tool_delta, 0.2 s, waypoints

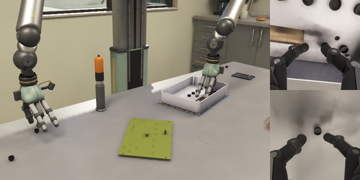R -366 470 913, 2 100 -1, 77 -2 -63, 30, tips 0 -25 145, 23 103 129, 0 23 146, -23 103 129. L 360 477 1244, 0 100 1, 57 0 82, 21, tips 0 20 144, 23 -100 131, 0 -19 147, -23 -102 130. Base. Camera 514, 0 35 94, 100 -1 0

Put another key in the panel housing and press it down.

R500501500500500500501t500500500i500500500m500500500r500500500 L498503500501500500501t500500501i500497497m500500500r500498499 B500500500
